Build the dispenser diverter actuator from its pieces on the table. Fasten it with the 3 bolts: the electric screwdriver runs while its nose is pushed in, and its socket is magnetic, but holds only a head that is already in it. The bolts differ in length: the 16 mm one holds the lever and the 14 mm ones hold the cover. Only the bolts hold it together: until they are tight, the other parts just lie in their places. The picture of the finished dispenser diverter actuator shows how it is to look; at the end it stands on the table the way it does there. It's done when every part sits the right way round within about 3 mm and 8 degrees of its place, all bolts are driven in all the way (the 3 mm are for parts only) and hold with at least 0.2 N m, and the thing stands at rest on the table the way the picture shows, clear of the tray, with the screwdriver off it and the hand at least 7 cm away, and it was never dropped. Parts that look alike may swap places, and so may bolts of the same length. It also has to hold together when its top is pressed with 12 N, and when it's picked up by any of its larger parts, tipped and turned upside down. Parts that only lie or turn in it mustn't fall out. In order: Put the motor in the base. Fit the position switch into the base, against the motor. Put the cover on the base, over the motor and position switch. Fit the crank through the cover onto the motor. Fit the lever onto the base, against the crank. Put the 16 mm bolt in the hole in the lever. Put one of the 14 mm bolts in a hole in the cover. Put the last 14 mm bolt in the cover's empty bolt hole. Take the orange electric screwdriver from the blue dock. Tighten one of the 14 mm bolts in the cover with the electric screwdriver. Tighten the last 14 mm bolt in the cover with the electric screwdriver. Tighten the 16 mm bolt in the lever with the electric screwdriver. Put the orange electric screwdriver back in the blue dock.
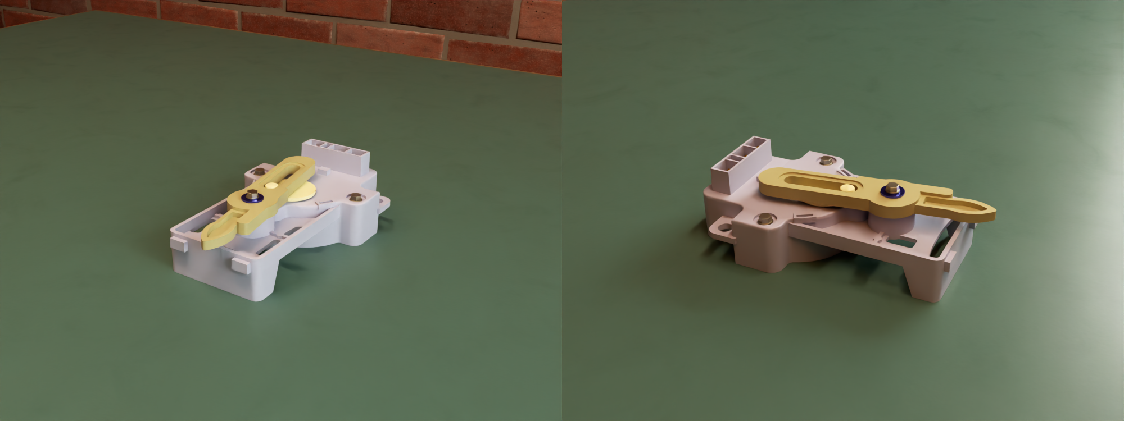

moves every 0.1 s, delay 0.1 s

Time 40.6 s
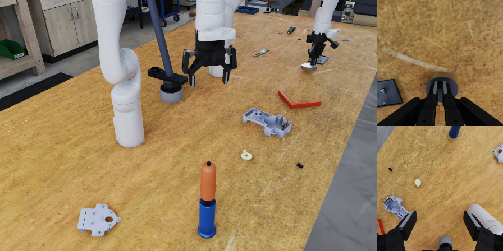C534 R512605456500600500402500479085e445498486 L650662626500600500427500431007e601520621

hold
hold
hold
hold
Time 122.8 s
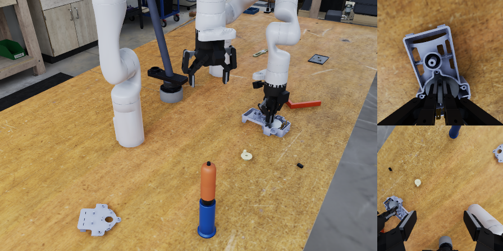C534 R512605456500600500402500479082e445498486 L573666505500600500582500557011e587535563

R515509499500506500469 L500499500
R521514498500509500500 L500497500
R528520498500513500500 L500493501
R534522499500515500500 L499488501
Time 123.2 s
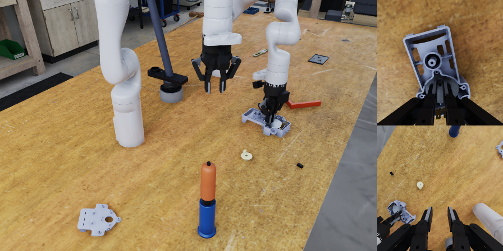C534 R518609455500600500401500488030e451498482 L573665505500600500582500557011e587535564

R538524498500517500500 L500481502
R539524498499517499500 L500475503500499500500
R538525497499517499500 L505473508500497500500
R537525497500517499500 L509476515500495500500
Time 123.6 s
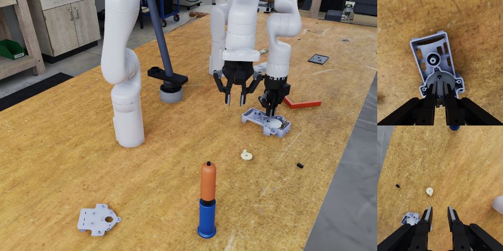C534 R533618454499600500401499512030e468501474 L573658506500600500582500558010e586530568

R537527496500517499500 L518479524500491500500
R537527497500517499500 L521480531500488501500
R537527497500517500500 L525482536501486501500
R537525497500516499500 L525484538501486501500
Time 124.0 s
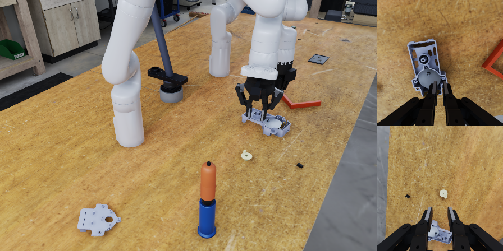C534 R549630453499600500407499536030e485507469 L579648515500600499574500567010e586523579

R538525497499516499500 L525485539501487500500
R539524497499517499500 L526485540500486500500
R539525496500517500500 L526484539500486500500
R539526495500517499500 L526483540500486500500e488485533
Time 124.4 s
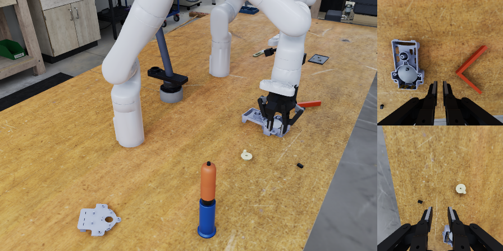C534 R565640451499600500418500558030e502516467 L590641531500600500559500581011e585515595

R537527497500516499500 L526483539501486500500
R533526500500514499500 L528485539501486501500
R526526499500511499500 L528486539500486501500
R518527498500508499500 L527486540500486500500
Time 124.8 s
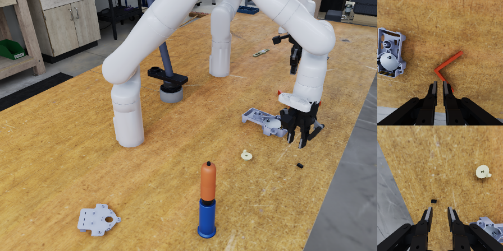C534 R581651449500600500434500575030e518528466 L601634547500600500541500591010e581509609

R511524497499505500500 L524487537500487500500
R505521499 L521489533501489500500
R503515501500500499500e506507503 L516491525501492500500
R500510499 L510493516500494500500
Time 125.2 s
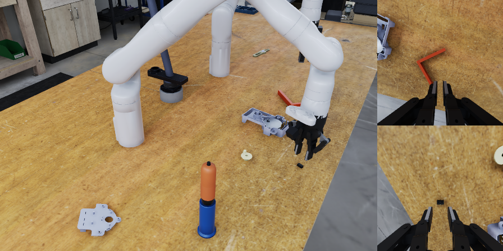C534 R586662449499600500441500581030e525536466 L612629563500600500523500597010e577506619

R501505500 L505497509
L502499503
hold
hold
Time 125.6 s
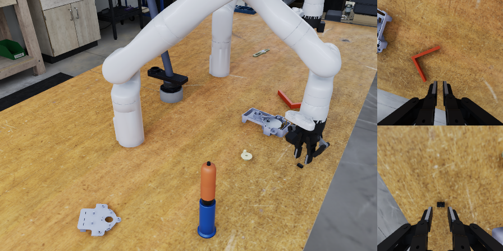C534 R586665449500600500441500580030e526538467 L615627567500600500518500598010e575505621

hold
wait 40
R500501500
R500503499
R499507499500501500500
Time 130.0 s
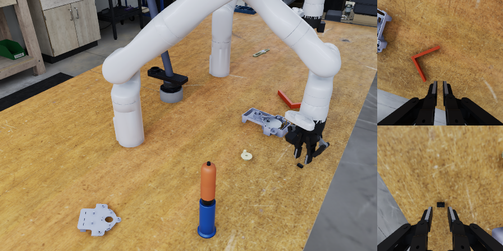C534 R586665449500600500441500580030e526537466 L615627567500600500518500598011e575505621

R499509500
R499510501
R500509501
R500507501
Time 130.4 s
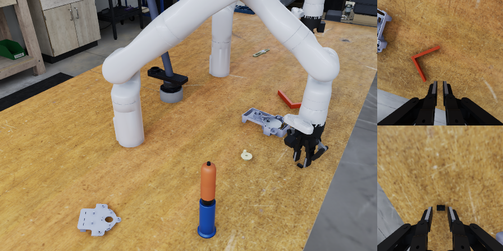C534 R586668448500600500441500581030e527539466 L615627567500600500518500598011e575505621

R500504501
hold
R499501500
hold
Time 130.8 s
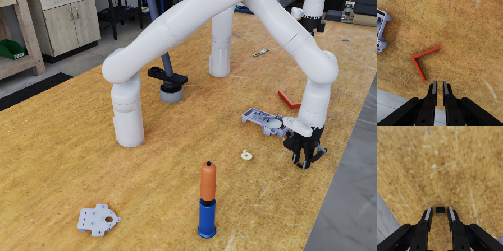C534 R586670449500600500441500581030e528540466 L615627567500600500518500598011e575505621

R500500499500500500470
hold
hold
hold
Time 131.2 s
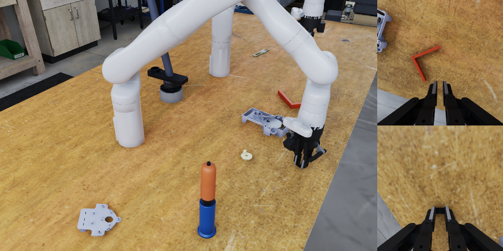C534 R586670449500600500441500581017e528540466 L615627567500600500518500598011e575505621

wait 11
L500500500500499500520
R500498501 L499499498499498501500
R500495501 L498496496497496502500
R500488500 L497493493495493504500
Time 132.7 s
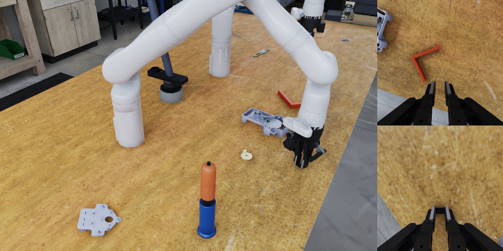C534 R586670449500600500441500581017e528540466 L615627567499600499517501599029e575505621

R500482499 L496491489493490506500
R500474498 L495489485491488507500
R499469500501500500500 L494488484490487508500
R498466503503501498500 L493487484490486510500
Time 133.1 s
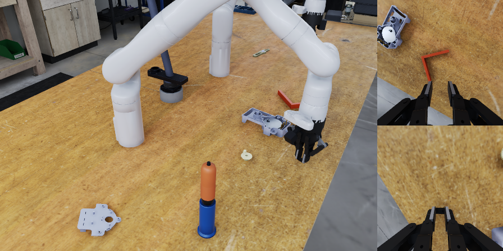C534 R586663449500600500441500581017e525536467 L613623563492599490503511599030e575505624

R497465507506501496500 L493488485490486510500
R496468512510501494500 L493488485490486511500
R496470515514501493500 L493488485491487511500
R496471517516502492500 L494488485491487512500
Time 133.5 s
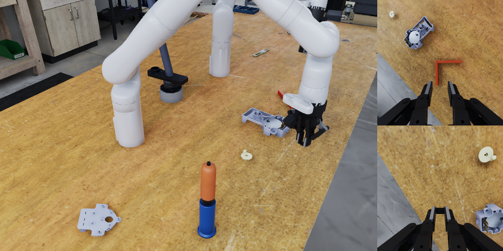C534 R585649451506600507442498581017e516527464 L610618556482595474480523595030e575505627

R496471517517502490500 L494489484491487513500
R496471517517502490500 L495488485492487513500
R496470516518502491500 L493487484492488513500
R497469516518501491500 L493487484492488514500
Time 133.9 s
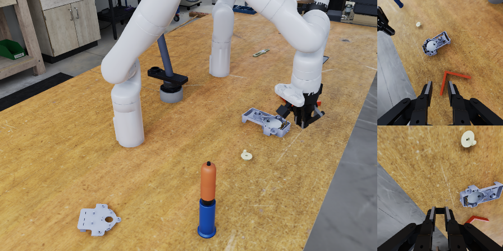C534 R583637459520594529443487581017e503520455 L607613550473587459458528586030e578507631

R497469516518501490500e476494479 L493488485493489515500
R497470518518502490500 L494487485493489515500
R497470518518502491500 L494486484493490515500
R496470518518501491500 L494487484493490515500
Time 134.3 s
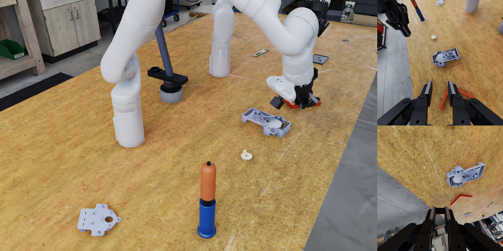C534 R582624466533581549442476578017e492517447 L604607543464576446439525575030e582509633

R496470518519501491500 L494487483494490516500
R496471519519501491500 L494487484494491516500
R496472518518501491500 L495487484494492516500
R496471517518501491500 L494487485494492517500
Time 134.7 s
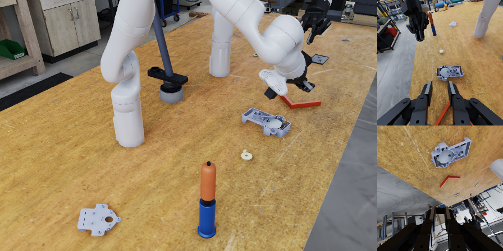C534 R580611474543561566440465572017e484517439 L602601536457562434424514564031e587512635

R497470517518501491500 L494487485495492518500
R498470517519500491500 L494487485495493518500
R497470517519500491500 L494487484495494518500
R496471516518501491500 L494487485495494518500
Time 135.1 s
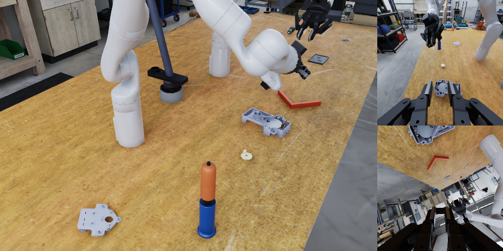C534 R579598481551537578435457563017e479519432 L599596530451545425416498554031e593516637

R497472517518501491500 L494486485495495518500e515511500
R499475517516500492500 L494486485496496518500
R501479516513500494500 L493487485496496519500
R503486516509500496500 L493487486496497519500
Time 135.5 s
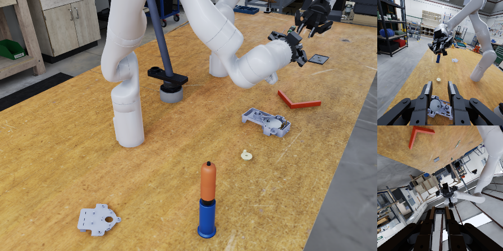C534 R578587488554511583430452552017e477524424 L596590523447527420415478548030e600520637

R505493515506500497500 L493488486496498518500
R504497513 L493488486496498517500
R502499509 L493490485496498515500
L492492482497499511500
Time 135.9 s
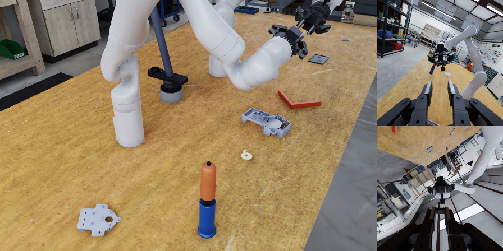C534 R580583495554500584427450547017e480528421 L593585517445509417422458547030e608527636

L489494479498500508500
L488496479
L490500482
L493500487
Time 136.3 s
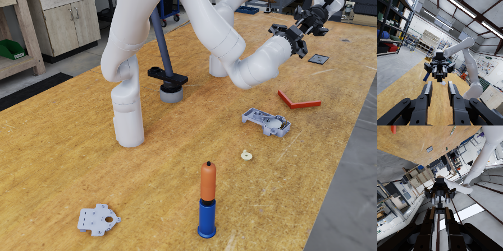C534 R580582496555500584427450547017e480527422 L589582509445500417428450548030e612531632

L495500492
L498500497
hold
hold
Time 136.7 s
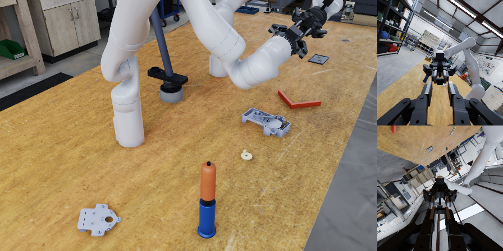C534 R580582495555500584427450548017e480527422 L587582505445500416428450548031e613531629

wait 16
L500500499
L498500497
L497500495
L495500493
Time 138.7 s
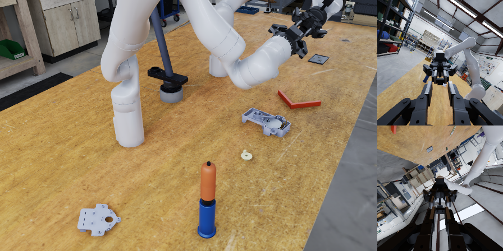C534 R580583495555500584427450548017e480527422 L587582505445500416427450548030e613531629

L495500492
L494500492
L496501494
L497500496
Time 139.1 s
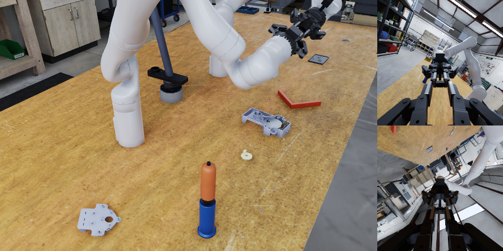C534 R580583495555500584427450548017e480527422 L584582502445500416428450548031e613531627

L499500498
hold
hold
L500500500500500500469
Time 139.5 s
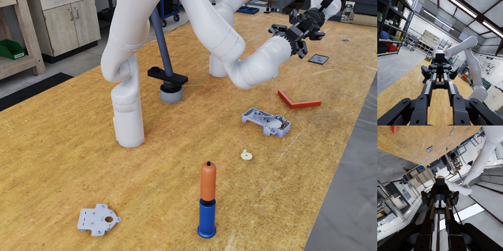C534 R580583495555500584427450548017e480527422 L584582501445500416428450548031e613531626

hold
hold
hold
hold
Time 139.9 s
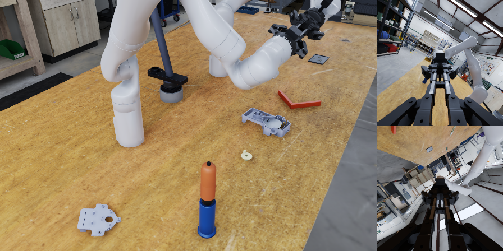C534 R580583495554500584427450547017e480528422 L584582501445500416427450548017e613531626

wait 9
R501500501500500500515
R501500501500500500511
hold
hold
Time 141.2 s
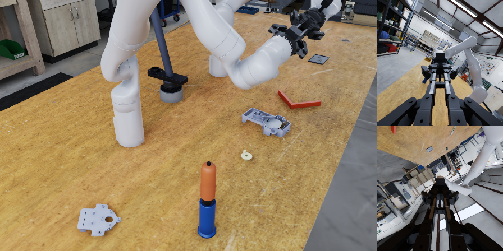C534 R580582496554500584427450547028e480528422 L584582501445500416427450548017e613531626

R500500500
R499500499
R498500497
R496500494
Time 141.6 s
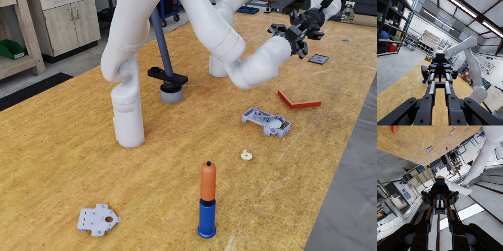C534 R580582495554500584427450547028e480528422 L583582501445500416428450548017e613531626

R494500490
R490500485 L500501500500500499500
R487500481 L499503500500500497500
R484501476 L499506501500500493500
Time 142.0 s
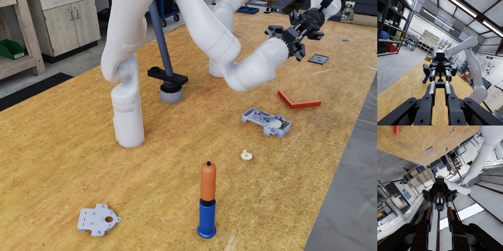C534 R576582490555501584428450548028e477527421 L583583501445500416427451548017e613531626

R481503474499499501540 L499509501501500489500
R478506472498499503540 L500512501501501486500
R474509472496499505540 L499514501501502483500
R469512473494499507540 L498515501501502481500
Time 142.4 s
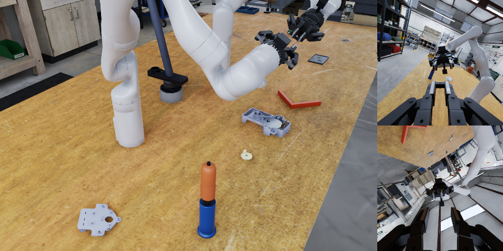C534 R567584480554504584429449549053e470526419 L583587501445510417420464548017e610528625

R465515476492498509521 L497515500502503481500
R463518477491497510500 L497516500502503481500
R463520476491498511500 L498516500502504481500
R463520475490498511500 L498516500502505481500
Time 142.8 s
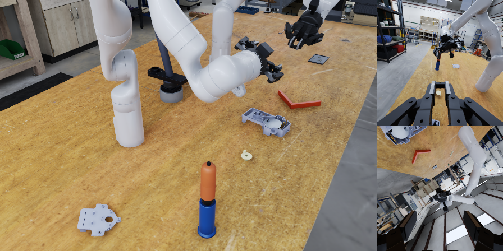C534 R552591469551520583435446553085e461520424 L582593501447526419415487552017e605523624

R463519476490498511500 L499518500502505482500
R464519476490498511500 L498519500502505482500
R464520476490499511500 L498518501502506482500
R464519475490499511500 L497517500502507482500
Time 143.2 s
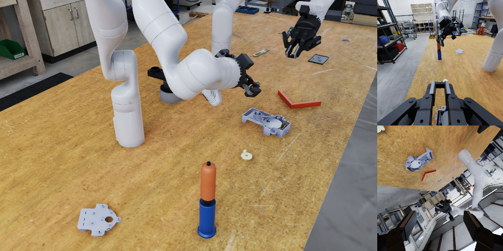C534 R537599459546538580443444560085e455515430 L581601501450541424419508558017e600520620

R463519474490499511500 L497517501503507482500
R461518475490499511500 L496518501503508483500
R459518476490500511500 L498517501503508483500
R460517477489500511500 L498517501503509483500
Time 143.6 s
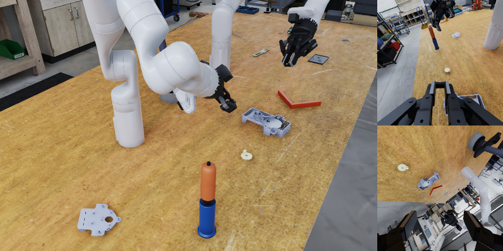C534 R520607449539555574452444567085e452512435 L580609502454555431430526567017e595517616

R461518477489500511500 L498516500503510483500
R462518478489500511500 L497517500503510484500
R462520478490500511500 L498517500504510484500
R462520478489500510500 L497516501504511484500
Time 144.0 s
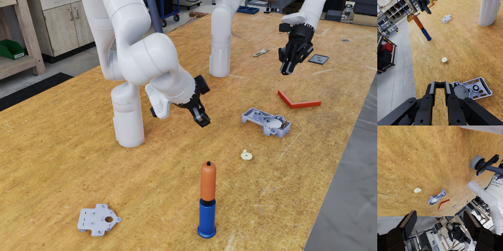C534 R504614440530571564461448576085e449509440 L579616502459568439449538577017e591515611

R462521476489500510500 L498515501504511485500
R462520475489501510500 L499515501504511485500
R462520476489501510500 L499515501505512486500
R463519477488501510500 L498515501505512486500
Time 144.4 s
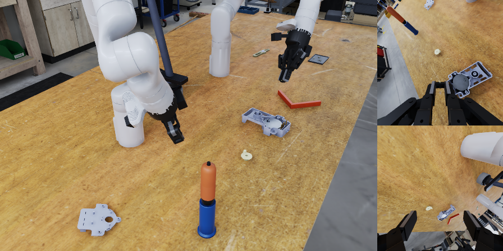C534 R487623430520583553469454583085e447507443 L578623502466579449472543586017e587513605

R464520477488501510500 L498516501505513486500
R464519476488501509500 L497516501505513487500
R463518475488501509500 L498516501506513488500
R462517475488502509500 L498516501506514488500
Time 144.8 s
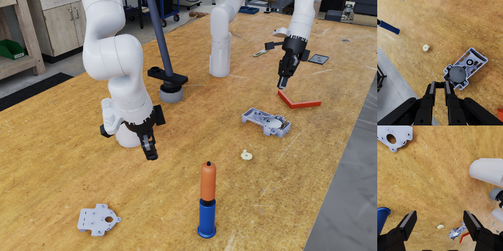C534 R471631421509592539476464590085e446506446 L577629502473588460497540591017e582513597

R462517474488502509500 L497515500507514488500
R461517474488502509500 L497516501507514489500
R461516474488502509500 L498516501507514489500
R462516474488502509500 L499516502507515490500
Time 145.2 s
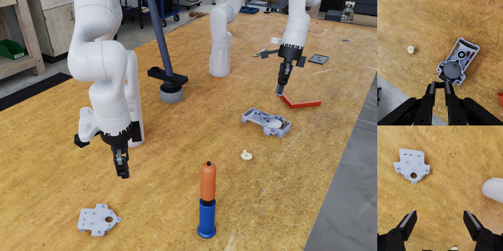C534 R455638411498597523483477596085e446506447 L577636503482595473522530593017e579514588

R463517473487502508500 L497515501507515490500
R465518474487501508500 L498516501508515491500
R467519477488501507500 L497515501508515491500
R474520482490501506500 L498516502508515492500
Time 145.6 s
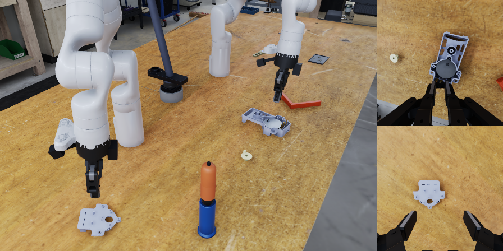C534 R439645400487599507488491599085e446506445 L576643503490599486546517587017e575517579

R481523487493501505500 L497517502508514493500
R490524492495500503500 L499520502507512494500e492512476
R496522495 L499522500505509496500
R500516498 L499522500503506497500
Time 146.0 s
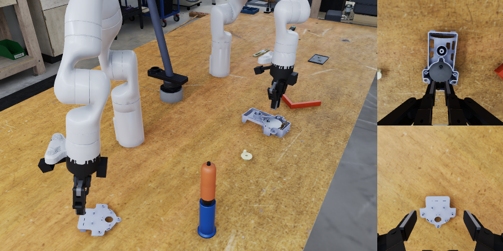C534 R431655395481598499489499599085e447509439 L575650504498600498563503578017e573522569

R502512499 L499521499
R501506500 L498517499
R500503501 L499512500500500500500
L499506501
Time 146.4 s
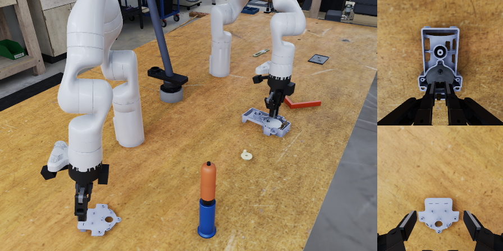C534 R432659395481598498489500599085e448512434 L575659504500600500566500576017e572526563

L500502500500500500500
L500500500
hold
hold
hold
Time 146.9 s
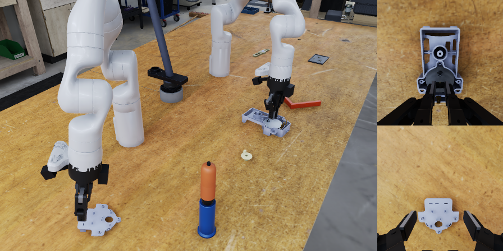C534 R432659395481598498489500599085e448512434 L575660504500600500566500575017e573527562

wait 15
L500501500
L500502500
L500504500
L500505500
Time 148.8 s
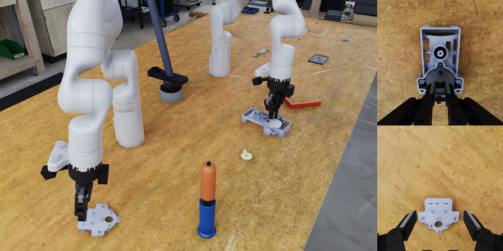C534 R432659395481598498489500599085e448512434 L575660504500600500566500575017e573527562

L500507500
L500507500
L500505500
L501503500
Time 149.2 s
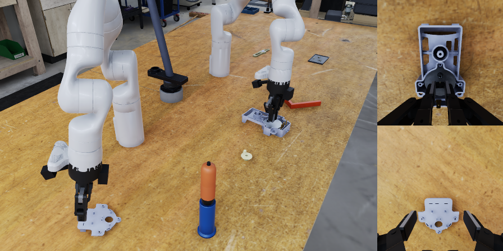C534 R432659395481598498489500599085e448512434 L575663504500600500566500575017e573528561

L501502500
L501503500
L500503500
L499503500
